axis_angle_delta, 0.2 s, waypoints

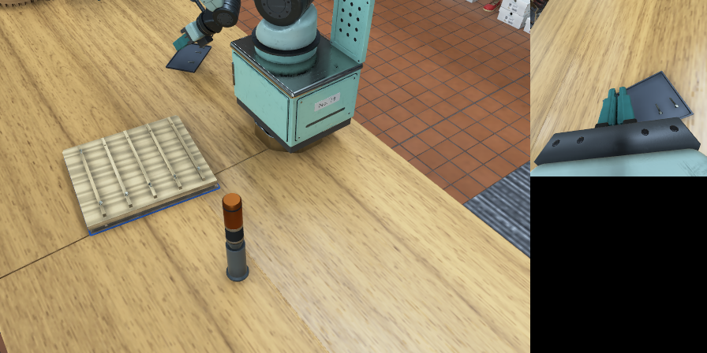R 85 -457 59, 43 -62 -66, -89 -40 -21, 6. Camera 645 818 912, -39 -57 -73, -82 57 -1

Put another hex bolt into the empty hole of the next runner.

position: 3.7 2.5 1.3; rotation: 0.68 -0.52 -0.51 12.8; gripper: 0.0
